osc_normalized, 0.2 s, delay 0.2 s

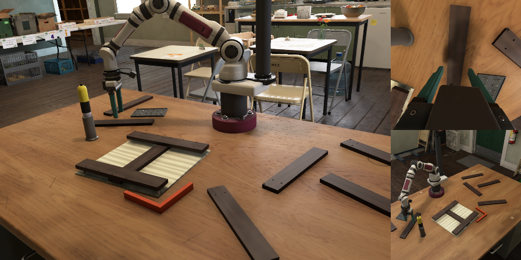R 218 -420 54, 0 0 -100, -84 -54 0, 62. Camera 1049 673 506, -71 -59 -38, -62 78 -7

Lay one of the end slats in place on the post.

[0.008, 0.003, -0.038, 0.000, 0.000, 0.000, -0.55]
